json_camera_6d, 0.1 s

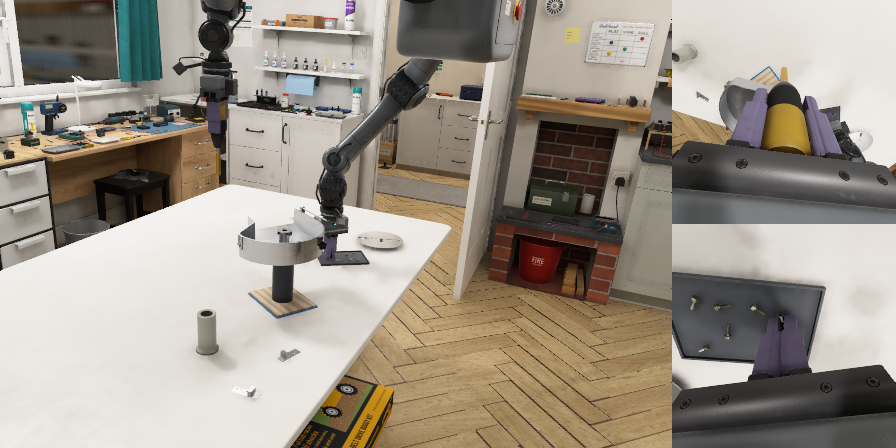R -21 94 1654, -6 94 33, -88 11 -47, 4. L -285 -235 1326, -5 94 33, 17 -32 93, 36. Base. Camera 652, 6 -94 -33
{"right": {"position": [-0.021, 0.094, 1.654], "rotation": [0.474, 0.314, -0.822, -0.878, 0.109, -0.465], "gripper": 0.004}, "left": {"position": [-0.285, -0.235, 1.326], "rotation": [-0.985, -0.106, 0.138, 0.165, -0.322, 0.932], "gripper": 0.036}, "base": [0.000, 0.000, 0.000]}

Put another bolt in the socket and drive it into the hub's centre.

{"right": {"position": [-0.021, 0.095, 1.654], "rotation": [0.474, 0.315, -0.822, -0.878, 0.108, -0.466], "gripper": 0.000}, "left": {"position": [-0.285, -0.236, 1.326], "rotation": [-0.985, -0.106, 0.138, 0.165, -0.324, 0.932], "gripper": 0.027}, "base": [0.000, 0.000, 0.000]}
